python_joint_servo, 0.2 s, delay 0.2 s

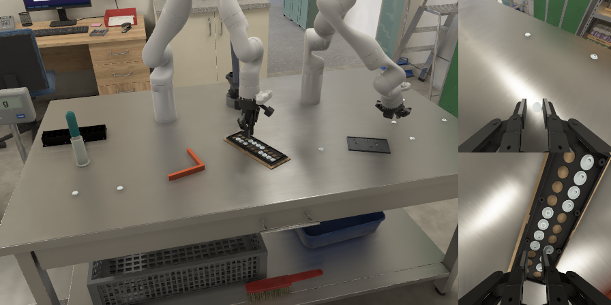R joints 45 35 0 112 0 33 1, 349 -36 57, 0 0 -100, 72 -69 0, 22. L joints 17 57 42 108 7 46 -122, 352 565 50, -48 52 -71, 74 67 -1, 26. Camera 1579 -364 778, -82 17 -54, 21 98 -2
right.servo_j([0.789, 0.613, -0.003, 1.955, 0.005, 0.574, 0.010])
right.gripper.move(0.022)
left.servo_j([0.299, 0.990, 0.730, 1.888, 0.126, 0.807, -2.127])
left.gripper.move(0.026)

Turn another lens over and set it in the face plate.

right.servo_j([0.781, 0.615, -0.011, 1.950, 0.014, 0.577, 0.031])
